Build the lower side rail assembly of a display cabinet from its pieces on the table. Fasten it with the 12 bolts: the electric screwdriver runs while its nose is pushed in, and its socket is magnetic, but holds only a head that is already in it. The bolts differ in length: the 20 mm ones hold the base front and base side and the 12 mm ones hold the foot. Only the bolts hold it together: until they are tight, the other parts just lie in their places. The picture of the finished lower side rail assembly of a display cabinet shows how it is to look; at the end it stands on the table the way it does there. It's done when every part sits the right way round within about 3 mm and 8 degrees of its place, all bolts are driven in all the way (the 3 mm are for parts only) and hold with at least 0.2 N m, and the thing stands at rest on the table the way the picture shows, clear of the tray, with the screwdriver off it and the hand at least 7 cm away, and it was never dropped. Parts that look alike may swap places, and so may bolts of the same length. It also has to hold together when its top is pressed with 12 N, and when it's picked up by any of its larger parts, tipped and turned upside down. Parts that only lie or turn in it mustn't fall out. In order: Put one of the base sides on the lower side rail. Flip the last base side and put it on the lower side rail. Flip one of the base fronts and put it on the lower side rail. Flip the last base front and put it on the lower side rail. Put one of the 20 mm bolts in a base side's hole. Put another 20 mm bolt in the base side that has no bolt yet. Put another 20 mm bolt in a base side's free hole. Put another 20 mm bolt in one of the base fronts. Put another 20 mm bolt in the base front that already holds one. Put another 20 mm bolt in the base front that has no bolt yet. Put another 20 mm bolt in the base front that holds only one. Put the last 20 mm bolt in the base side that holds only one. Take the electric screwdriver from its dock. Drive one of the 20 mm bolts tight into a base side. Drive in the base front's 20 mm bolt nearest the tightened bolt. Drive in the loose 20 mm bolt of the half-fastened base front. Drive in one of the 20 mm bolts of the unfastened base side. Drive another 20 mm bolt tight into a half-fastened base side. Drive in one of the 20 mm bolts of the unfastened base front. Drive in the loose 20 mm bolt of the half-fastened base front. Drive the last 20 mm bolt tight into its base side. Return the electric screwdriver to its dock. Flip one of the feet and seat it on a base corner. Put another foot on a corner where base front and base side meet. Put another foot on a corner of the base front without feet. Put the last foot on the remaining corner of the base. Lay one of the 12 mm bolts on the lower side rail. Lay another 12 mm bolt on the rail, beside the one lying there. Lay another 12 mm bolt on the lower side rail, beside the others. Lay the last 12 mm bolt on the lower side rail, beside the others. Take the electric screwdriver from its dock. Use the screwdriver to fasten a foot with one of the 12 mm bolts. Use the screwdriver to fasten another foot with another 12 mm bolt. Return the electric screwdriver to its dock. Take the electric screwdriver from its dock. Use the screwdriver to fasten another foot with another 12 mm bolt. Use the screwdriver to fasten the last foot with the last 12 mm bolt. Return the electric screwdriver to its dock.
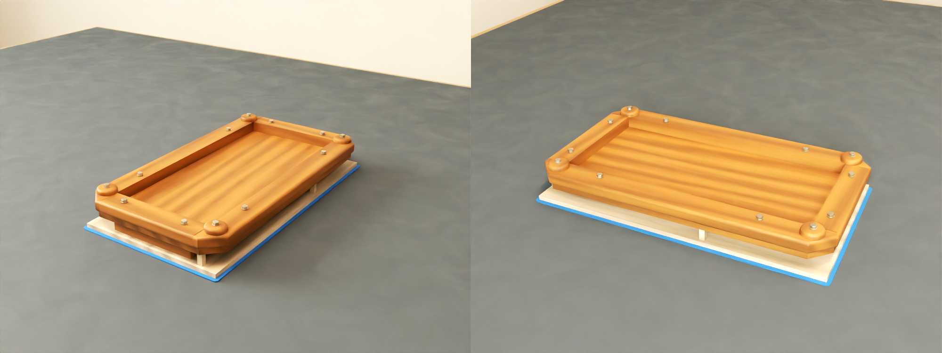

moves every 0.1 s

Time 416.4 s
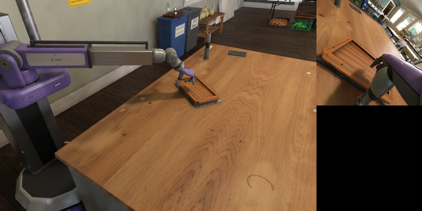C535 R542651529500600497596501530056t515493622i515591618m506537587r491531578l482532570e491598514

R499468483503513497500t499511500i501485487
R499468474504520496500t500509497i502489492
R499467470506524494500t500511489i502490497
R499470472506522494500t500510487i501491499
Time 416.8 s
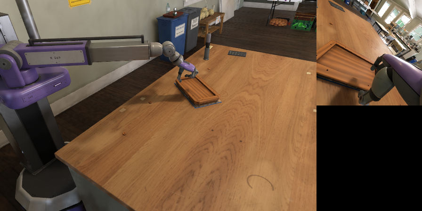C535 R542638520505600503600495506033t515507619i517574605m506537587r491531578l482532570e487588510

R499477478504516495500t501511488i501490500
R499485485502510497500t501510492i501490499
R499493493t502510495i501495500
Rt502510497i501495499
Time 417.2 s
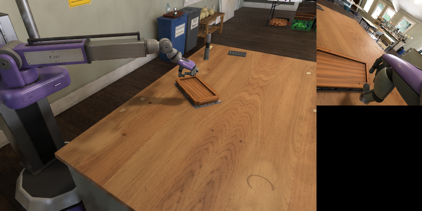C535 R542631514510599506599490489015t516520606i518563605m506537587r491531578l482532570e484584507

Rt501510498
Rt500510499
Rt500509500
Rt501503498i501493496m500499498r500500498l500500499 B500501500
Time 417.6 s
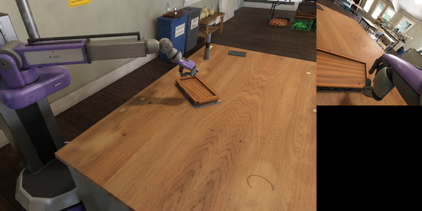C535 R542631514510599506599490489001t517532604i519560604m506537587r491531578l482532570e484584507

Rt501508495i502487492m500498496r500499496l501499497 B500505500
Rt502514491i503484488m500498496r500499496l501499496 B500510500
Rt501513494i501491494m501498496r500499496l502499496 B500516500
Rt499497503i498511507m500502504r500501503l500501502 B500521500
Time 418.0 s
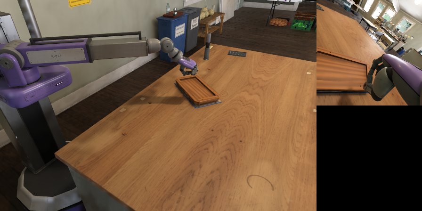C535 R544631517510599506599490489000t518540600i521550598m506534582r491530574l483531567e486584510

Rr500501503l499501504 B500526500
Rt499496503i498509505m500502504 B500531500
Rt500498502r500501501 B500536500
B500541500
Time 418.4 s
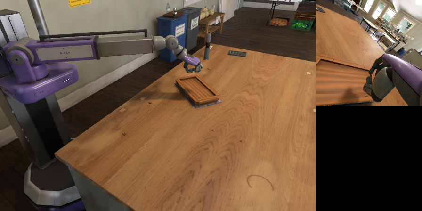C535 R551631527510599506599490489000t517536604i519560604m506537587r491531577l482532570e493584521

Rr500500501 B500546500
B499550500
B499553500
B500557500
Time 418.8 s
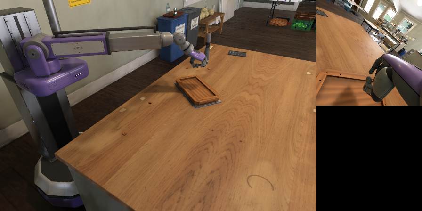C535 R563631544510599506599490489000t517536604i519560604m507537587r491531578l482532570e504584537

B500562500
B500565500
B500568500
B500569500
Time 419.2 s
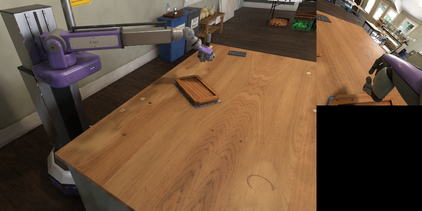C535 R576631563510599505599490489000t517536604i519560604m507537587r491531578l482532570e520584559

B499572500
B499573500
B500576500
B500578500
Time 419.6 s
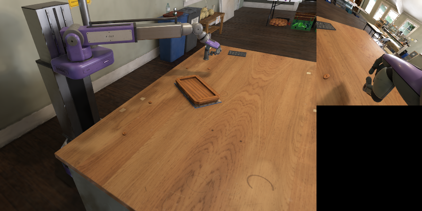C535 R595631591510599506599490489000t517536604i519560604m507537587r491531578l482532570e537584584

B500577500
B500579500
B500578501
B499578500
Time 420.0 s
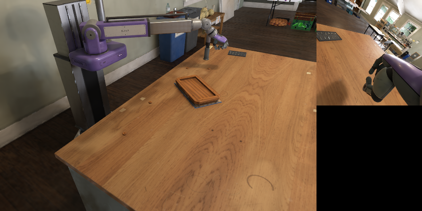C535 R613631618510599506599490489000t517536604i519560604m507537587r491531578l482532570e555584611

B499577500
B500575500
B500574500
B500573500
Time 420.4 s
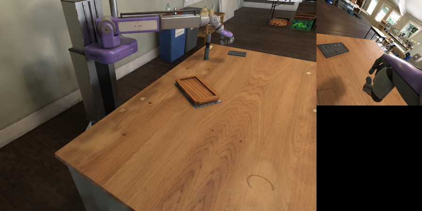C535 R631631644510599505599490489000t517536604i519560604m507537587r491531578l482532570e573584637

B499571500
B500569500
B500565500
B500563500
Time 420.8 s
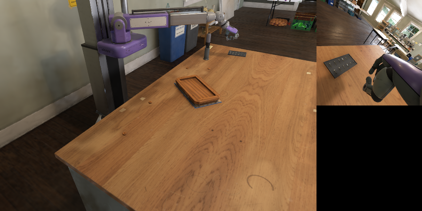C535 R647631668510599506599490489000t517536604i519560604m507537587r491531578l482532570e589584661

B499559500
B500555500
B500551500
B500547500
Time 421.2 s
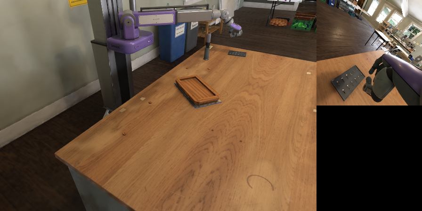C535 R660631687510599505599490489000t517536604i519560604m507537587r491531578l482532570e602584680

B500542500
B500538500
B500533500
B499528500
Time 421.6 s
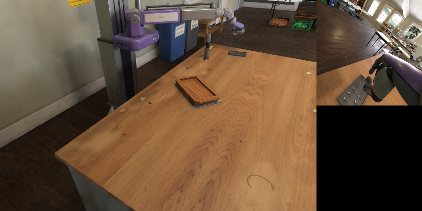C535 R669631700510599505599490489000t517536604i519560604m507537587r491531578l482532570e611584694

B500523500
B500517500
B500512500
B500507500
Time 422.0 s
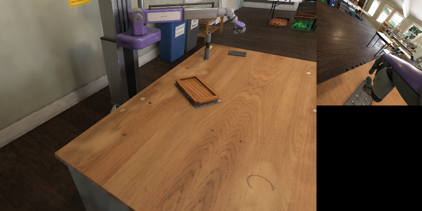C535 R674631707510599505599490489000t517536604i519560604m507537587r491531578l482532570e615584700

hold
hold
hold
hold
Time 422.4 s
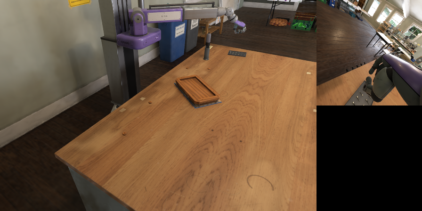C535 R674631707510599506599490489000t517536604i519560604m507537587r491531578l482532570e616584701

hold
hold
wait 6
R499504497500501501500
R500513492501504502500
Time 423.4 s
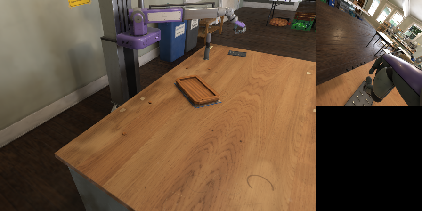C535 R674633707509599505599491488000t517536604i519560604m507537587r491531578l482532570e616585700

R501523486502509502500
R501531481503516502500
R501531477504521501500
R501530475504522500500
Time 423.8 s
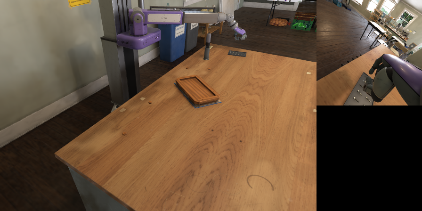C535 R675644700508599508595495469000t517536604i519560604m507537587r491531578l482532570e618594698

R501532479503518500500
R501540486501511502500
R501540492500505504500
R501533495500502504500
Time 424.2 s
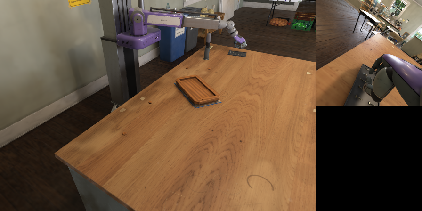C535 R676659694507599510588498453000t517536604i519560604m507537587r491531578l482532570e621607696

R500524497
R499518498499500501500
R498512499
R499505500
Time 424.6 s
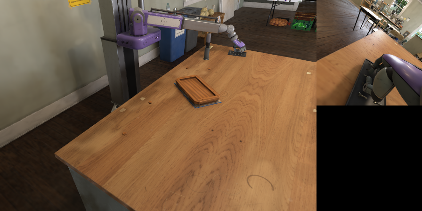C535 R676668693505599509588500452000t517536604i519560604m507537587r491531578l482532570e622614696

hold
R499498500
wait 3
R499499500
R498501500501499500500
R498504500
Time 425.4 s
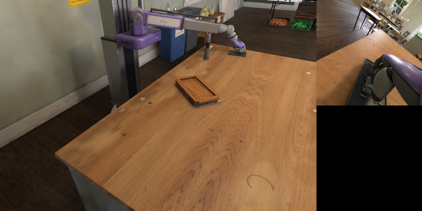C535 R676669693505599509588500452000t517536604i519560604m507537587r491531578l482532570e622614696

R499505500
R499505500
hold
R499502500
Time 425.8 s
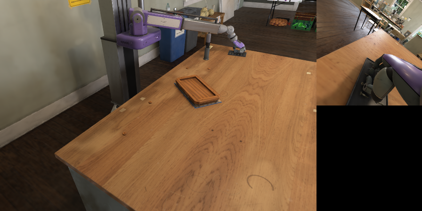C535 R676670693504599510588501453000t517537603i519560604m507537587r491531578l482532570e622615696

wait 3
Rt500501501
Rt500502500i500498499m500499499r500500498l500500499
R499501500t501504498i501495498m500498496r500499496l501499497
Rt501505498r500499496l502499496
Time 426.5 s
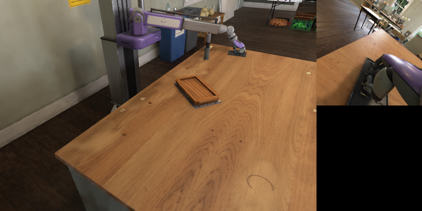C535 R675670693504599510588501453000t518540602i519556602m507535584r492531576l482531568e622615696

R499501500i501496498m500498496r500499496l502499496
Rt500504499i500497498m500498496r500499496l502499496
Ri500497499m500498496r500499496l501499496
Rt500502500i500498500m500499496r500499496l501499496
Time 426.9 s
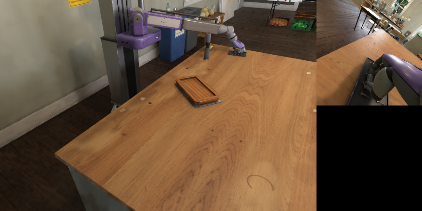C535 R675670693504599510588501453000t518542602i520554601m507533580r492530572l484530563e622616696

Rm500499496r500499496
Ri500499500m500499496r500499496l500501498
Rm500500497r500500497l500501500
hold
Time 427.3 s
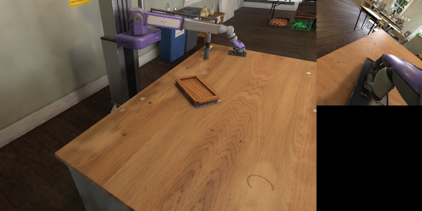C535 R675670693505599510588501453000t518542602i520554602m507532576r492529568l484530560e622615696

Rr500501498
Rm500501500
hold
Rm500500501r500500499
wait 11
Rt501502499
hold
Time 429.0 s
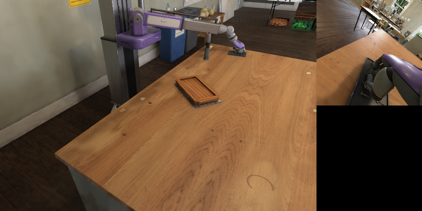C535 R675670693505599510588501453000t518543602i520554602m507533576r492529568l484531561e622616696

hold
Ri500500501
hold
hold
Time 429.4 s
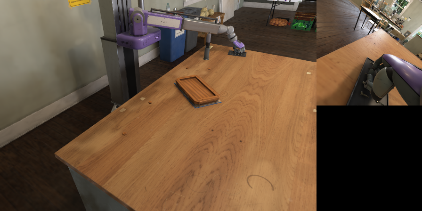C535 R675670693505599510588501453000t518543602i520554602m507533576r492529568l484531561e622616696

hold
hold
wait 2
R499500500
R499492499
